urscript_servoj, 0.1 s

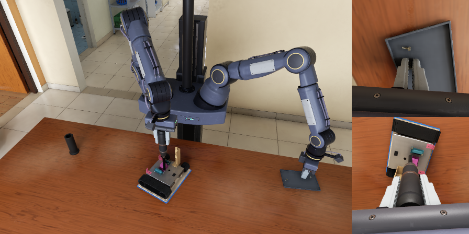R joints -39 44 -12 86 -10 61 35, 470 11 233, 0 0 -100, 0 -100 0, 32. L joints 60 44 4 82 -21 38 -147, 320 607 15, -1 0 -100, 97 -25 -1, 6. Torso joints 535. Base. Camera 1143 244 915, -76 -20 -62, -24 97 -1
servoj([-0.6737, 0.7644, -0.2116, 1.4938, -0.1773, 1.0711, 0.6062]) # right
rq_move(182) # right
servoj([1.0446, 0.7686, 0.0637, 1.4388, -0.3731, 0.6660, -2.5638]) # left
rq_move(241) # left
set_torso([0.535])
set_base([0.000, 0.000, 0.0000])

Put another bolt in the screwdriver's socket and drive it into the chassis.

servoj([-0.6856, 0.7401, -0.2109, 1.4656, -0.1781, 1.1215, 0.6073]) # right
rq_move(255) # right
servoj([1.0456, 0.7686, 0.0643, 1.4395, -0.3726, 0.6652, -2.5648]) # left
rq_move(254) # left
